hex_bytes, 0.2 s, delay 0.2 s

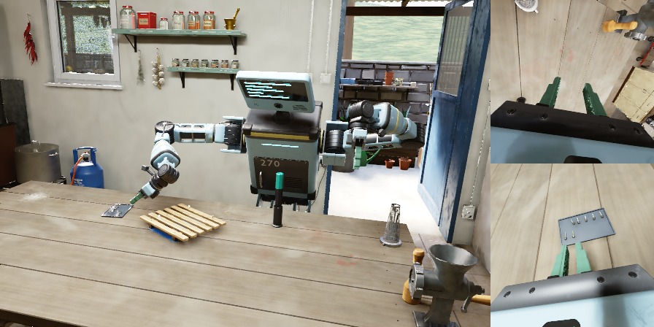R -478 617 1600, -77 64 8, 10 0 100, 14. L 422 363 1358, -10 91 -41, -22 -42 -88, 44. Base. Camera 691, 1 26 97, 100 -3 0

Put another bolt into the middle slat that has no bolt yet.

7FB7FF807800800800DEC8008008008008008009A1800800800
